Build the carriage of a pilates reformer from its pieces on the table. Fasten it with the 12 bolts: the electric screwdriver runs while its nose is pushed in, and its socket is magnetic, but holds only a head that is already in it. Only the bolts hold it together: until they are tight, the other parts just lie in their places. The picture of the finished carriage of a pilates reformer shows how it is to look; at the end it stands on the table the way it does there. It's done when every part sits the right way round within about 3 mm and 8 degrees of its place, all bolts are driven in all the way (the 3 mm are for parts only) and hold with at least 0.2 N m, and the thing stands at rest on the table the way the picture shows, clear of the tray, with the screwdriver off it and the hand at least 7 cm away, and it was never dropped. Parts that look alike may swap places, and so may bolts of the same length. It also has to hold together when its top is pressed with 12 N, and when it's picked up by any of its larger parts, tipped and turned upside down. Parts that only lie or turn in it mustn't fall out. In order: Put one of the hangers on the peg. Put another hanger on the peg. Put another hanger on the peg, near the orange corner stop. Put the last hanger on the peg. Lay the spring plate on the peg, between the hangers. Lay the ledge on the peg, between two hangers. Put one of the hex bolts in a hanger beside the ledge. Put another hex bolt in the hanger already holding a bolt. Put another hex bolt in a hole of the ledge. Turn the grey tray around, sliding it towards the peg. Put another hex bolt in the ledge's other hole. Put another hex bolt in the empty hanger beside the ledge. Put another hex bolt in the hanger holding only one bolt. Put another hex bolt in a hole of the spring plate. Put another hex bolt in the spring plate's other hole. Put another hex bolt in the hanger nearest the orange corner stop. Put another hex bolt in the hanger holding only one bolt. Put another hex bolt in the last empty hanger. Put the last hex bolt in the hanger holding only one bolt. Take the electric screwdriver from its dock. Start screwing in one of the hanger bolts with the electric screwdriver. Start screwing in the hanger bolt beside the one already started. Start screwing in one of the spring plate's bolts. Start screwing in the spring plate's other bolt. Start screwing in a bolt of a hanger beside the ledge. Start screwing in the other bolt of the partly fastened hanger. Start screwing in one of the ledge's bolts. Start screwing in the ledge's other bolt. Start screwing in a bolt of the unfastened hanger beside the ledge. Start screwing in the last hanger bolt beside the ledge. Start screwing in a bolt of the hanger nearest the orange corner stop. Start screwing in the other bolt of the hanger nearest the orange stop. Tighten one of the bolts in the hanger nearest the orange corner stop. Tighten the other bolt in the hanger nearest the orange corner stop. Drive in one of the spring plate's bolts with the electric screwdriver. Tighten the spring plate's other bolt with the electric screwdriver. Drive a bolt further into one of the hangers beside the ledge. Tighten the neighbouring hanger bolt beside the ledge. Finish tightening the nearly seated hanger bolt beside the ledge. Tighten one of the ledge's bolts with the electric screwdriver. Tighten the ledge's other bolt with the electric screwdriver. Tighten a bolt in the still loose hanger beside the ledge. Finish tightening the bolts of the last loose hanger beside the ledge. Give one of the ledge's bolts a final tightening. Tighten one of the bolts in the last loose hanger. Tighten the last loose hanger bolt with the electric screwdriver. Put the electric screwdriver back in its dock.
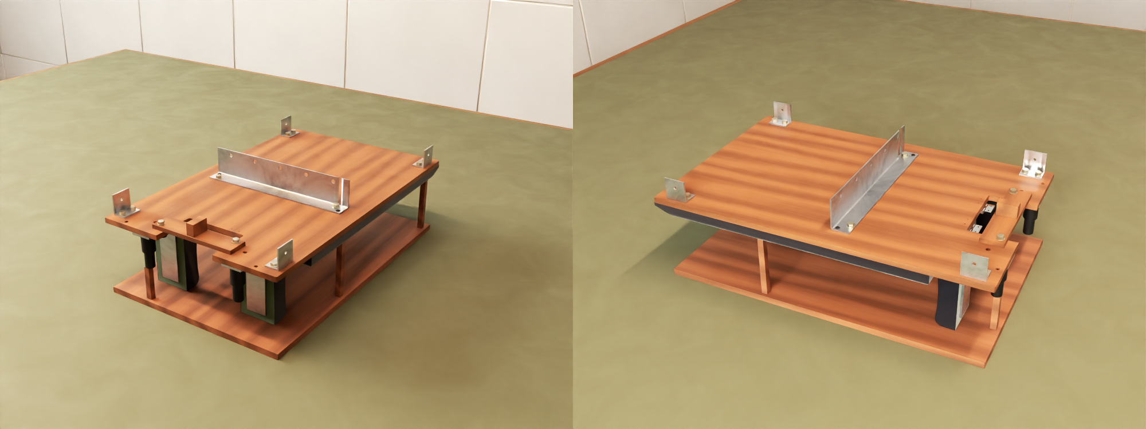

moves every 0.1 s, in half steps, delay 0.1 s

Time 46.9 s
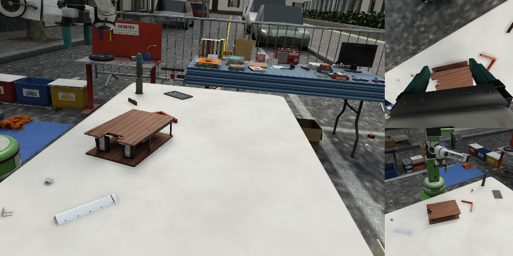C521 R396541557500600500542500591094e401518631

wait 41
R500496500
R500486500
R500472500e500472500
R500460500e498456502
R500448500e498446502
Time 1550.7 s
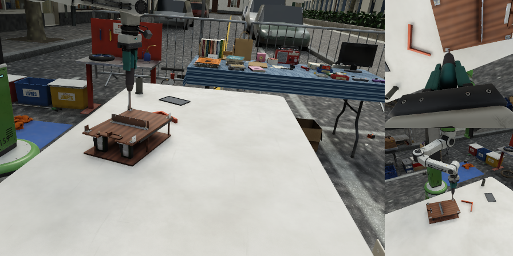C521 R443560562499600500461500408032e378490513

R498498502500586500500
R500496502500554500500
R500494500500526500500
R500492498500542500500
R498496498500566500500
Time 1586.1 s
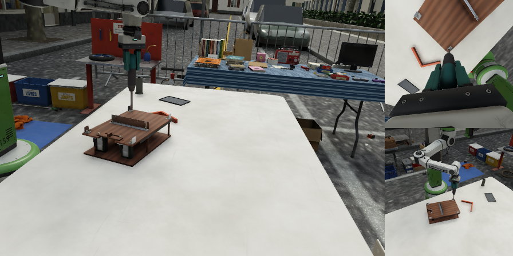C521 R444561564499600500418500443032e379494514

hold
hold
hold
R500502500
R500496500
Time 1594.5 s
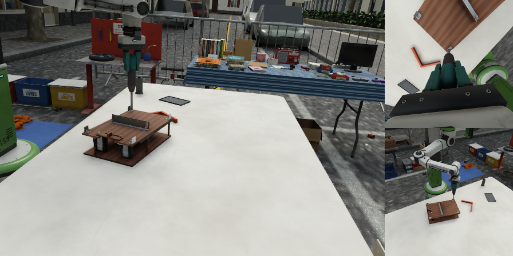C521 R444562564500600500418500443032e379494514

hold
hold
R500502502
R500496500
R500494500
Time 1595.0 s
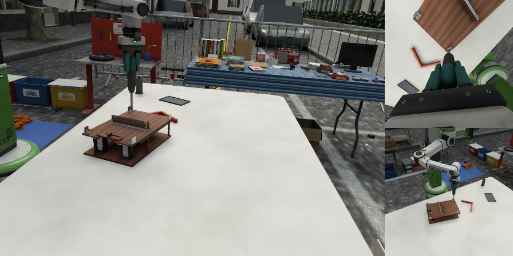C521 R444563564500600500418500443032e379494514

hold
R498500502
R498506502
R500510502
hold
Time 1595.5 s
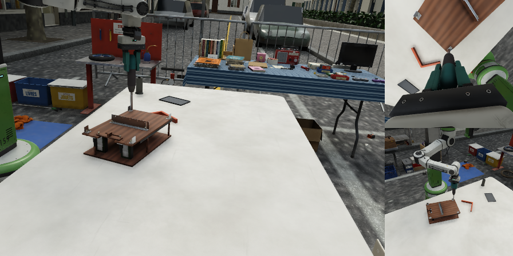C521 R444562564500600500418500443032e379494514

hold
hold
hold
R498496502
R498492502
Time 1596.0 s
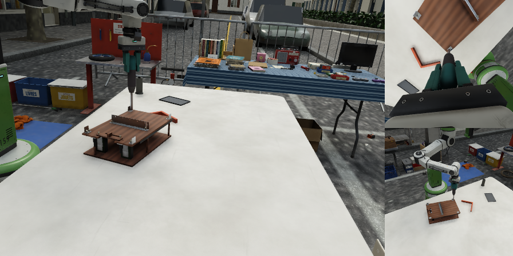C521 R444563564500600500418500443032e379494514

hold
R500496502
hold
R500498502
hold
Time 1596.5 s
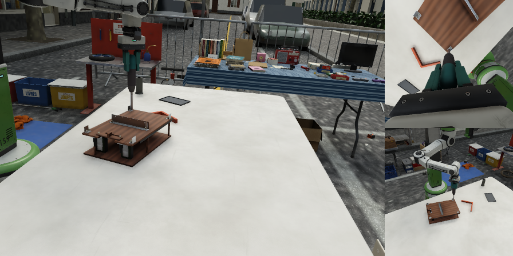C521 R444562564500600500418500443032e379494514

hold
hold
hold
hold
hold
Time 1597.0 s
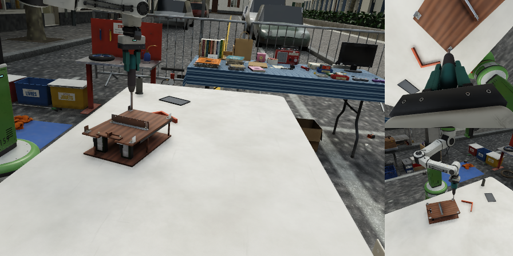C521 R444562564500600500418500443032e379494514

hold
hold
hold
hold
hold
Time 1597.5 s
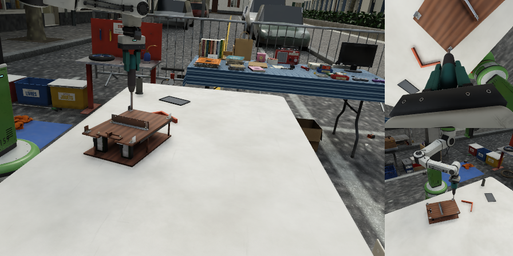C521 R444562564500600500418500443032e379494514

hold
hold
hold
hold
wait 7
R500500502
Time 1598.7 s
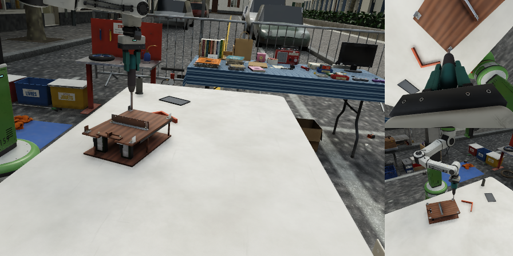C521 R444562564500600500418500443032e379494514

R500502500
R500504500502502500500
R498508500
R498510500502502500500
hold
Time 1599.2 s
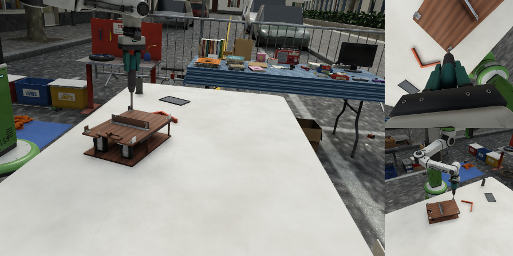C521 R444562564500600500418500443032e379494514

R498502500502502500500
R498496502
R500492502502502500500
Re502506500
R500494500502502500500
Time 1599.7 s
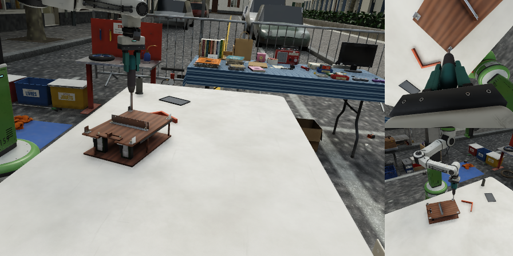C521 R444562564500600500417500445032e379494514

R500494502502502500500
R500496500502502500500
R500498502502502500500
R500498500502502500500
hold
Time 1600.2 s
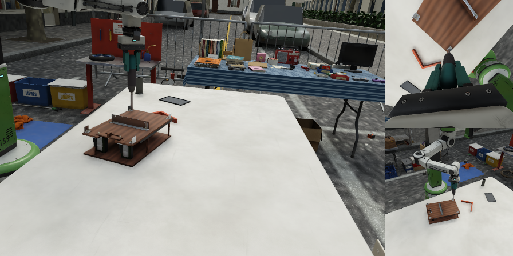C521 R444562564500600500416500446032e379495514

hold
hold
hold
hold
hold
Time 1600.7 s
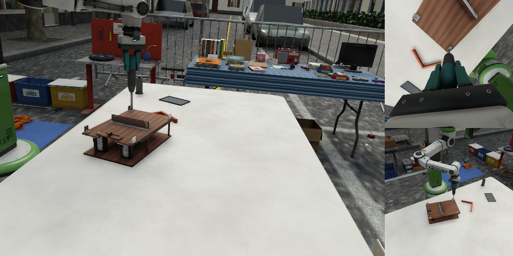C521 R444562564500600500415500447032e379495514

hold
R500500502
R500502502502502500500
R500506502
R500510500502502500500
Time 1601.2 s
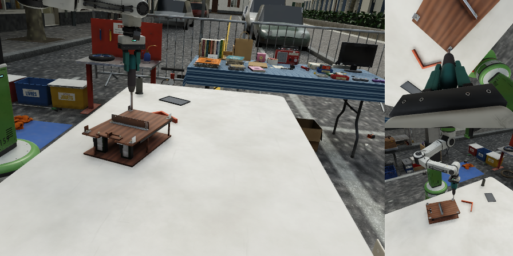C521 R444562564500600500415500447032e379495514

R500510502502502500500
R500506502502502500500
R498498502502502500500
R498492502
R498494502502502500500
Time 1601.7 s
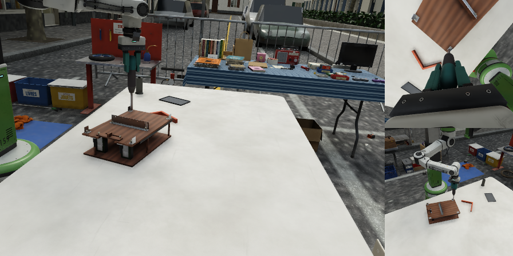C521 R444562564500600500414500448032e379495514

R500496502502502500500
R498496502502502500500
R498498500502502500500
R498498502502502500500
R500500502
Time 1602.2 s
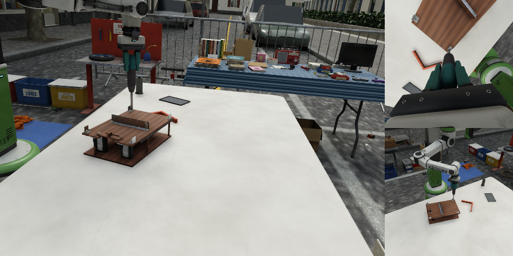C521 R444562564501600500413500450032e379495514

R500500502502502502500
hold
hold
hold
hold
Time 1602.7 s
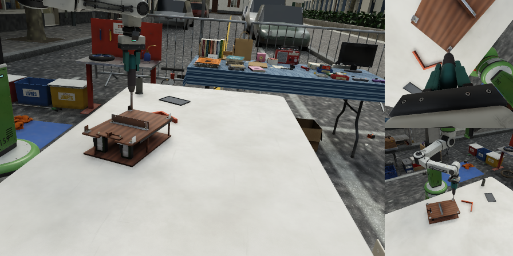C521 R444562564500600500413500451032e379495514

hold
hold
hold
hold
R500504500502502500500
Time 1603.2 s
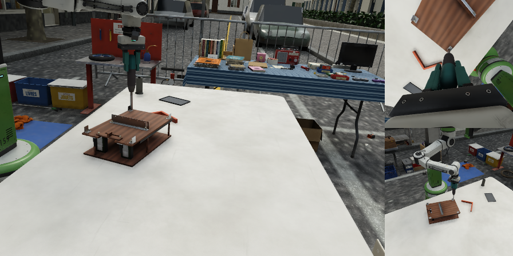C521 R444562564500600500413500451032e379495514

R500510500
R500512500500502500500
hold
R500500500500502500500
R500494500
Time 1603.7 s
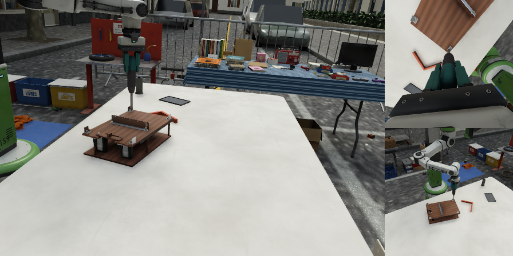C521 R444563564500600500412500452032e379496514

R500492500502502500500
R500494500
R500496500500502500500
R500496502500502500500
R500498502500502500500
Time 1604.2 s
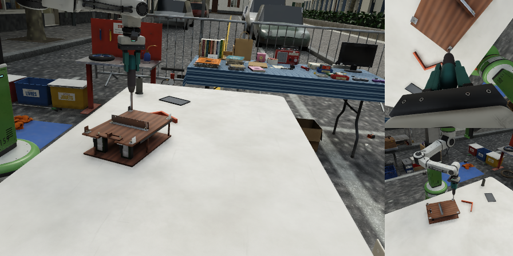C521 R444562564500600501411500454032e379495514

hold
R498498502502502500500
hold
hold
hold
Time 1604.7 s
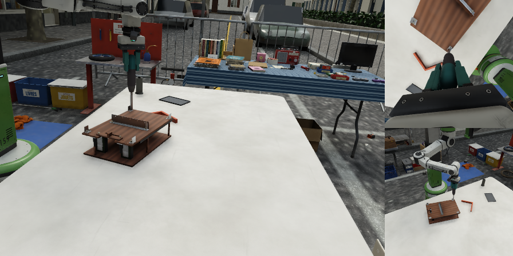C521 R444562564500600500410500456032e378495514

hold
hold
R500500500
hold
R502502500
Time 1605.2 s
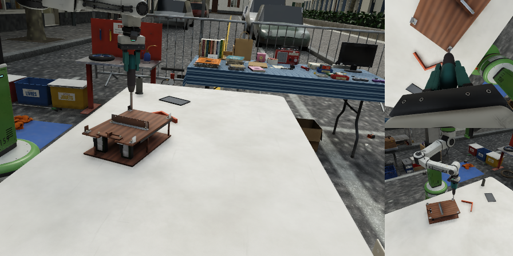C521 R444562564500600501411500455032e379495514

R500504500498502500500
R500510500
R500510500
R500510500500502500500
R500504498498504500500
